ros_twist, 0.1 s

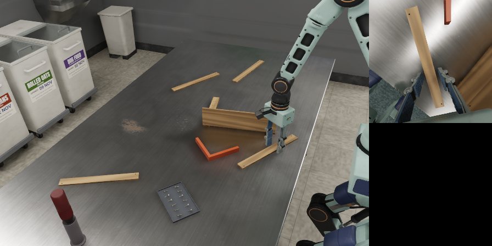R 369 -52 22, 0 0 -100, 87 -50 0, 47. Base. Camera 194 940 859, 40 -70 -59, -89 -46 -6

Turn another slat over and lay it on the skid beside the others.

twist: {linear: {x: 0.000, y: 0.000, z: -0.005}, angular: {x: 0.00, y: 0.00, z: 0.00}}
gripper: {position: 0.016}
cmd_vel: {linear: {x: 0.000, y: 0.000}, angular: {z: 0.00}}
